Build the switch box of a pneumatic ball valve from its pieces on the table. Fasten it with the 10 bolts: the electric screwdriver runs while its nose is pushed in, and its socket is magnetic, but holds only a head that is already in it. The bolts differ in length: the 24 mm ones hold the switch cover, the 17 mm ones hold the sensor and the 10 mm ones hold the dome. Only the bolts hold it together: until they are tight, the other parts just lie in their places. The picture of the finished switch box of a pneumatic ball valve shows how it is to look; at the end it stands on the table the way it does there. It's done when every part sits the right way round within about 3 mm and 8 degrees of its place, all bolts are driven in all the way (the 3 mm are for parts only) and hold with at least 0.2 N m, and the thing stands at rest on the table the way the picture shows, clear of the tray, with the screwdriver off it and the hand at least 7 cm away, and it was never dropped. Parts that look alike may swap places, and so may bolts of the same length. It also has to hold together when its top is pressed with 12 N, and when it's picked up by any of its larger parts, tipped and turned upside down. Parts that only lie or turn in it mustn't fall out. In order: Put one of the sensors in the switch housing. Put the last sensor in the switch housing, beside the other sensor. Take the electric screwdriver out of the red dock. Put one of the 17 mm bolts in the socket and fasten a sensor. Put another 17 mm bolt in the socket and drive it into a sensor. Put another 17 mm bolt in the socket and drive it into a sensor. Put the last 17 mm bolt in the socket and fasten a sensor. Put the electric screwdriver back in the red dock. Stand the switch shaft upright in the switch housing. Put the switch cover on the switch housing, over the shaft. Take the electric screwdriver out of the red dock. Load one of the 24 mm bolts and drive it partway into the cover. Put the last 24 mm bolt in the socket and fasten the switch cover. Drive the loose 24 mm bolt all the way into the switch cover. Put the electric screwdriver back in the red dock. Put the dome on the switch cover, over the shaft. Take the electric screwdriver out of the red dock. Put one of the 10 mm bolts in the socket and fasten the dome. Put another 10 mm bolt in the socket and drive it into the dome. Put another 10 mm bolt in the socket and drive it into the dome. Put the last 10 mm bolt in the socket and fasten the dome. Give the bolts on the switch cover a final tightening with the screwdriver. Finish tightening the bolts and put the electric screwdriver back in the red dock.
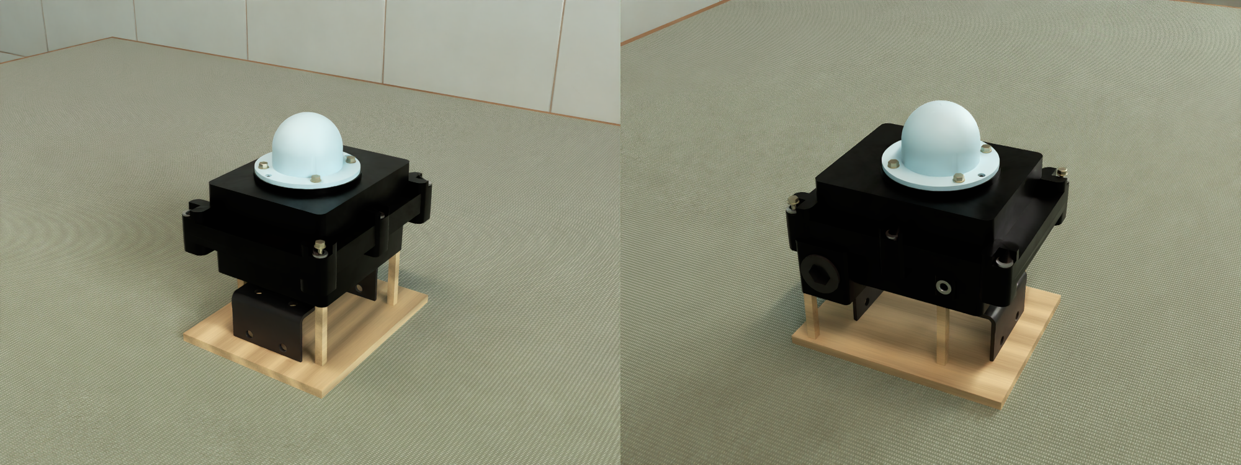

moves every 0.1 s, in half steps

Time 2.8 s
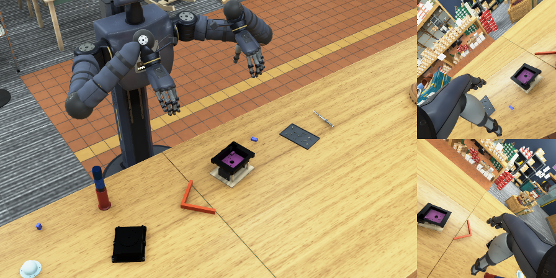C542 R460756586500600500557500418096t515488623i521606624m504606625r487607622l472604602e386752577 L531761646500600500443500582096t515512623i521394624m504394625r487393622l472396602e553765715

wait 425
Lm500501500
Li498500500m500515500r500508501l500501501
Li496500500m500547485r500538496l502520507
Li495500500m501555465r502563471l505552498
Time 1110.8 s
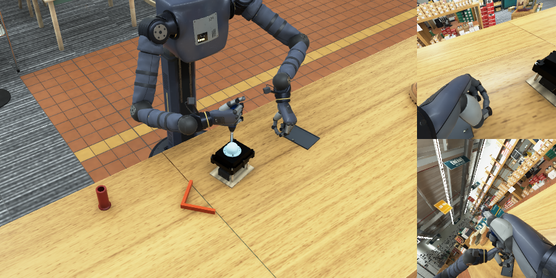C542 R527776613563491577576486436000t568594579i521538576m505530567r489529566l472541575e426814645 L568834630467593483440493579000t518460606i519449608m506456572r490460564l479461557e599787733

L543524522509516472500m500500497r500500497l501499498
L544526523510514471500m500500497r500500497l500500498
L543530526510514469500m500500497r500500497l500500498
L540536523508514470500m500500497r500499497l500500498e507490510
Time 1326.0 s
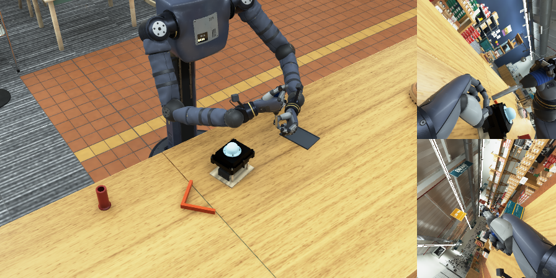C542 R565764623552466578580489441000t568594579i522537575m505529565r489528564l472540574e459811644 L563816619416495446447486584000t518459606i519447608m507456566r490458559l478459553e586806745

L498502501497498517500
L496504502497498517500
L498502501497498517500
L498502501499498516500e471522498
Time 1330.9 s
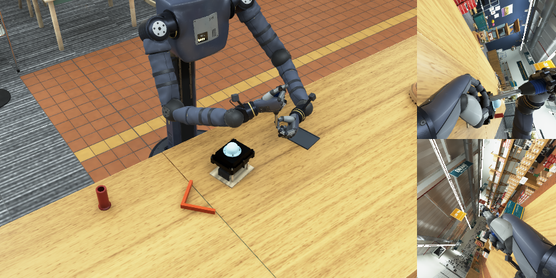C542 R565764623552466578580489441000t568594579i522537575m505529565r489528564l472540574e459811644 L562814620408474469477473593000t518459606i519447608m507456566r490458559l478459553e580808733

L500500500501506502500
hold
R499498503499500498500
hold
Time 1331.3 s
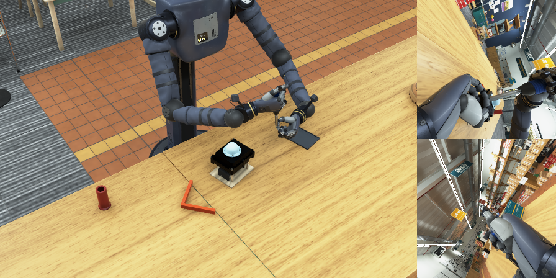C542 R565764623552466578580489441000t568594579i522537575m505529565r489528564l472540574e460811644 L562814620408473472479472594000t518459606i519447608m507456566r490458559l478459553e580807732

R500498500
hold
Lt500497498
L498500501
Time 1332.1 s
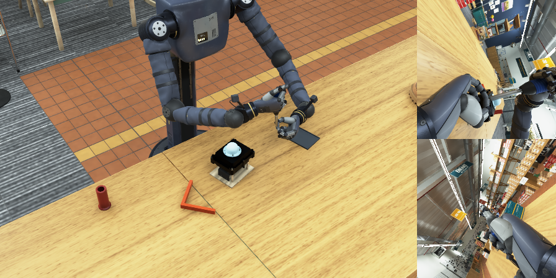C542 R565764622552466578580489441000t568594579i522537575m505529565r489528564l472540574e460811644 L562815620408473472479472594000t518459606i519447608m507456565r490458558l478459552e580807732

Ll500499500
hold
hold
hold
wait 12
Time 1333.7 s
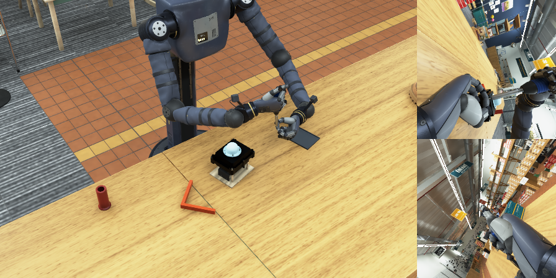C542 R565764623552466578580488441000t568594579i522537575m505529565r489528564l472540574e460811644 L562815620408473472479472594000t518459606i519447608m507456564r490458557l478459552e580807732

hold
hold
hold
hold
hold
hold
Lt501497498
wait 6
L500500500t500498499i500502499
Lt500499500i500501500
Lt500501500i500499500
Lt500503500i500497500
Lt500504500i499496500
Lt500506500i499494500m500500502r500500501l500501501
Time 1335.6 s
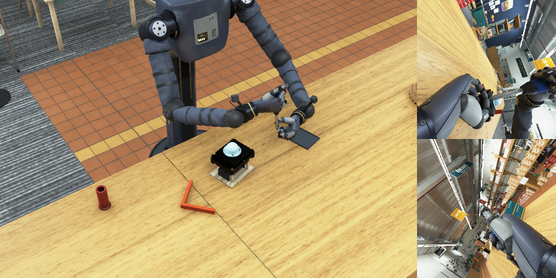C542 R565764623552466578580488441000t568594579i522537575m505529565r489528564l472540574e460811644 L562815620408473472479472594000t518462606i519444608m507456565r490458557l478459552e580807732

Lt500505500i499495500m500501505r500500503l501502503
Lm500501507r500501504l500501502
Lm500500506l501502503
Lm500500505l501502503
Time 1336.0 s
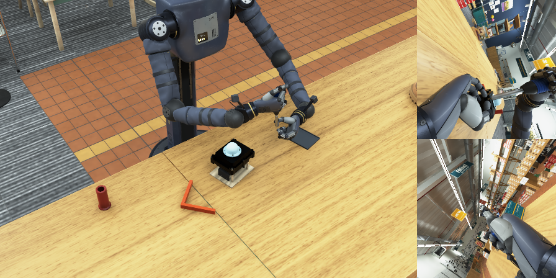C542 R565764622552466578580488441000t568594579i522537575m505529565r489528564l472540574e460811644 L562815620408473472479472594003t518466606i518439608m507456572r490459561l478461556e580807732

L504500503m500500502r500500502
L518504505m499500502l500500502
R496492502 L531506510r500500502
R491478500498500501500 L535508514499504498500r500500502
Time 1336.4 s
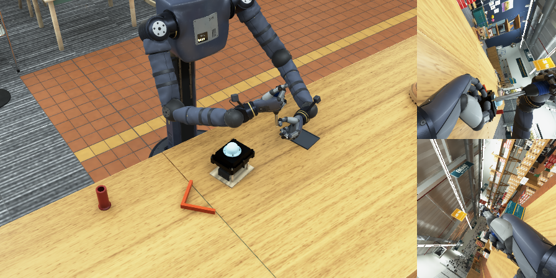C542 R564763623552466578580488441000t568594579i522537575m505529565r489528564l472540574e460811644 L567817621408473472479472594003t518466606i518439608m506457574r490459564l479462558e581807732

R480464494497500504500 L527512514499508494500l500499501
R457454485494500505500e461482463 L495514513499516489500r500500502
R436454477489502505500 L468514511499524485500r500501501l500500501
R416466471489502505500 L456510505500528482500r500501501
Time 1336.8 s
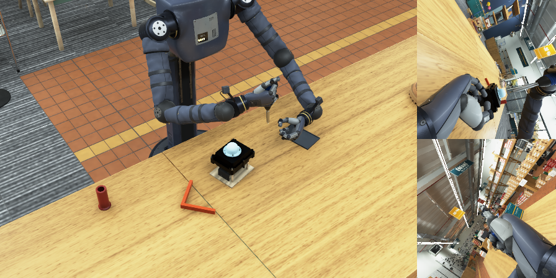C542 R554754619554472579580488441000t568594579i522537575m505529565r489528564l472540574e452808637 L564820624403482485490474596003t518466606i518439608m506457574r490459565l478461559e582804728

R408478468488500508500 L454506502500530480500
R409492466488500508500m500502494e425482478 L454504502500530480500
R412502464487500506500 L457504503500524480500
R412512464487500506500 L456504505500506478500
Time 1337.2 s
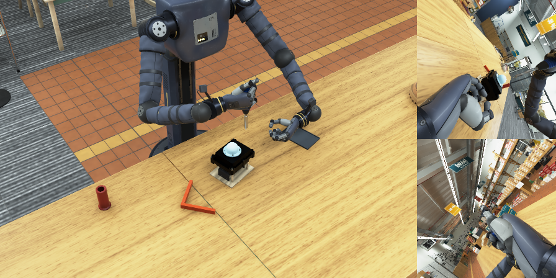C542 R534754611556481581580487441000t568594579i522537575m505529565r489528564l472540574e436805633 L554822625400496504504474596003t518466606i518439608m506457574r490460566l478461559e582800721

R414520468487498506500 L457504507501490475500
R422530475489498505500 L457504512501480475500e529508566
R439540483492500506500 L456502510501476475500
R464552490 L455502508501476475500
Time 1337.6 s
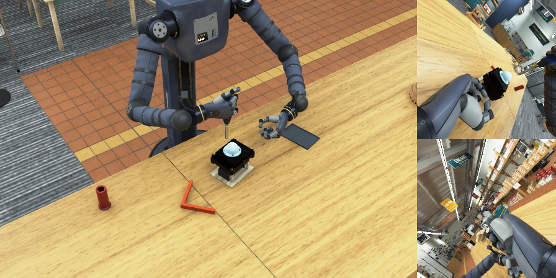C542 R519761606557489581580487442000t568594579i522537575m505529565r489528564l472540574e425804634 L545823626402516489485474595003t518466606i518439608m506457574r490460566l478461559e587801733

R487554495496498502500 L454502506500476476500
R499546498 L456504505500474476500
R502532499 L461504505500476478500
R500516500 L466500507500482482500e531460494
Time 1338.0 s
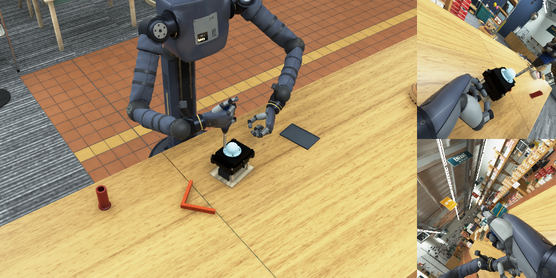C542 R518770605556489582581487443000t568594579i522537575m505529565r489528564l472540574e424807638 L536825627410533473464478591003t518466606i518439608m506457574r490460566l478461559e595795738

L466498507500486487500
L469498506499488489500
L472498502499488489500
L480500500500490491500
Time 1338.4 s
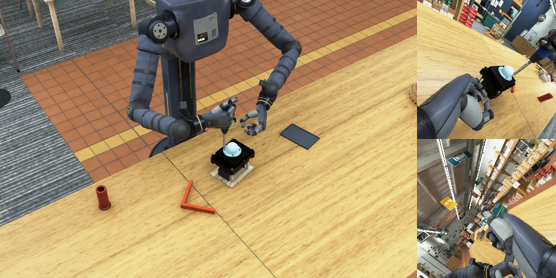C542 R518771605556489582581487443000t568594579i522537575m505529565r489528564l472540574e424807638 L530825627415540465455481587003t518466606i518439608m506457574r490460566l478461559e592799740

L491500500500494496500
hold
hold
hold
hold
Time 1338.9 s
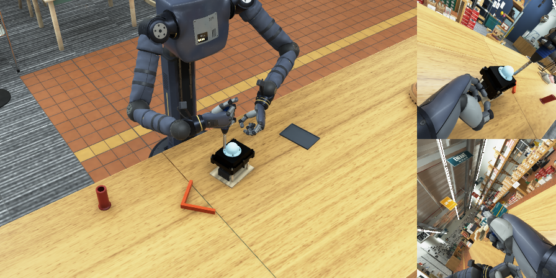C542 R518771605556489582581487443000t568594579i522537575m505529565r489528564l472540574e424807638 L529825627416541463453482586003t518466606i518439608m506457574r490460566l478461559e590802740

hold
hold
hold
hold
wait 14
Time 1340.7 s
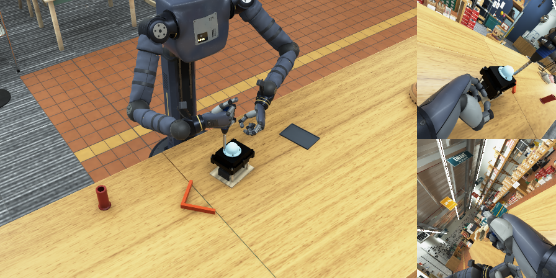C542 R518771605556489582581487443000t568594579i522537575m505529565r489528564l472540574e424807638 L529825627416541463453482586003t518466606i518439608m506457574r490460566l478461559e590802740

hold
hold
hold
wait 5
R501500502
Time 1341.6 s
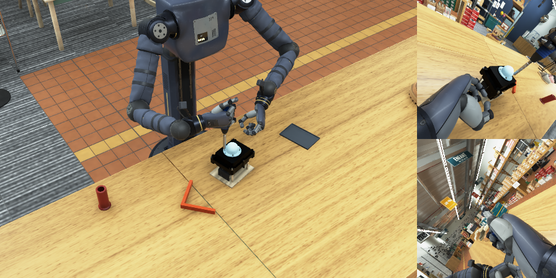C542 R518771605556489582581487443000t568594579i522537575m505529565r489528564l472540574e424807638 L529825627416541463453482586003t518466606i518439608m506457574r490460566l478461559e590802740

R501502502
R499506503
R499506503
R501504502
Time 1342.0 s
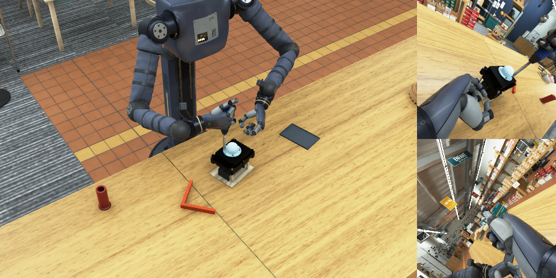C542 R518772605556489582581487443000t568594579i522537575m505529565r489528564l472540574e424808638 L529825627416541463453482586003t518466606i518439608m506457574r490460566l478461559e590802740

R500502500
hold
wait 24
R501500502
hold
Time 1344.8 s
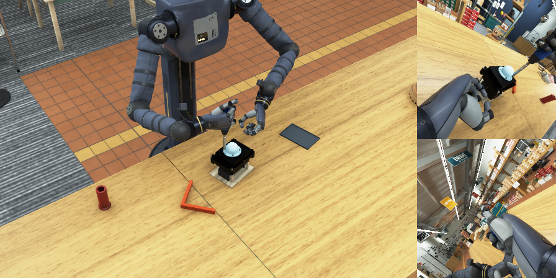C542 R518773605556489582581487443000t568594579i522537575m505529565r489528564l472540574e424808638 L529825627416541463453482586003t518466606i518439608m506457574r490460566l478461559e590802740

R500502500
R500502500
R501502502
hold
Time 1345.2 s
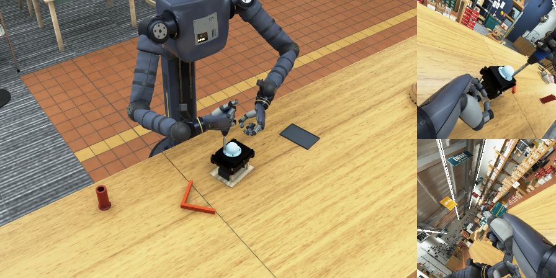C542 R518773605556489582581487443000t568594579i522537575m505529565r489528564l472540574e425808639 L529825627416541463453482586003t518466606i518439608m506457574r490460566l478461559e590802740

R499500503
hold
hold
hold
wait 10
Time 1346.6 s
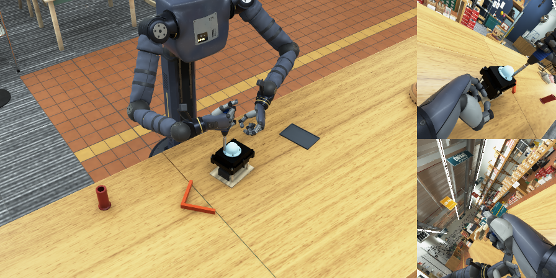C542 R518773605556490582581487443000t568594579i522537575m505529565r489528564l472540574e424808639 L529825627416541463453482586003t518466606i518439608m506457574r490460566l478461559e590802740

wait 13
R500500500
R501506502
R502512504
R502516504
